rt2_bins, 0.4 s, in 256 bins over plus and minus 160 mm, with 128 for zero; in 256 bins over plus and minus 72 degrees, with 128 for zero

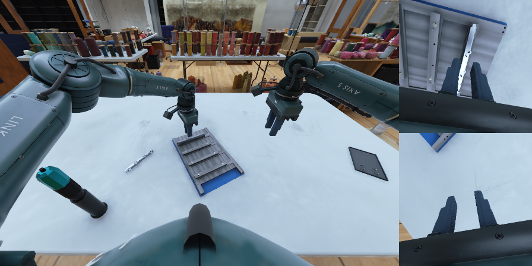R 470 -250 182, -1 0 -100, 100 0 -1, 30. L 569 52 76, 0 0 -100, 89 46 0, 18. Base. Head 0 42. Camera 113 0 483, 74 0 -67, 0 -100 0

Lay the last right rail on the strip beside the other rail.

0 128 128 128 128 128 128 186 127 130 133 128 128 128 212 128 128 128 128 128
